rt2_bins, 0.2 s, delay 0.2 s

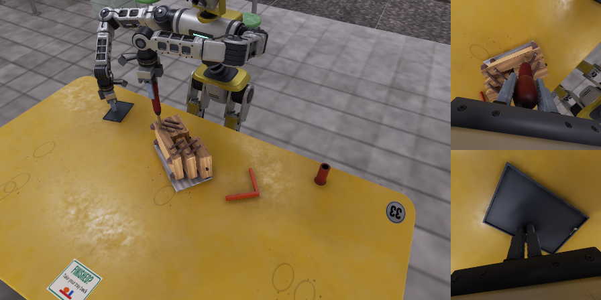R 338 -398 15, 0 0 -100, 55 84 0, 6. L 447 -5 321, 2 -1 -100, -94 -34 -1, 34. Base. Camera 1148 668 1008, -60 -32 -73, -47 88 0

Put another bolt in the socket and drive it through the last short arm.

0 128 128 128 128 128 128 239 128 128 128 128 128 128 254 128 128 128
